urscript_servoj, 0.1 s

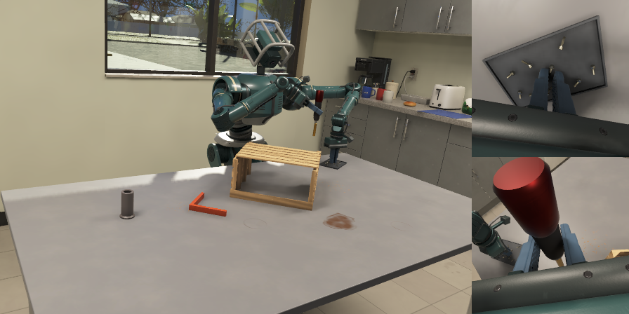R joints 73 33 -51 120 -117 69 28, 476 6 298, 54 68 -50, 78 -62 0, 29. L joints 106 57 -125 120 86 -67 -126, 379 248 19, 0 1 -100, -14 -99 -1, 8. Torso joints 292. Base. Camera 1801 -1319 589, -79 54 -28, 54 84 8
servoj([1.2752, 0.5727, -0.8952, 2.0915, -2.0428, 1.2001, 0.4848]) # right
rq_move(187) # right
servoj([1.8491, 0.9883, -2.1884, 2.0986, 1.5081, -1.1700, -2.2009]) # left
rq_move(236) # left
set_torso([0.292])
set_base([0.000, 0.000, 0.0000])

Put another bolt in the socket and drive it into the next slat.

servoj([1.2758, 0.5734, -0.8941, 2.0927, -2.0421, 1.2004, 0.4855]) # right
rq_move(255) # right
servoj([1.8389, 0.9866, -2.1910, 2.0963, 1.4969, -1.1611, -2.1961]) # left
rq_move(234) # left
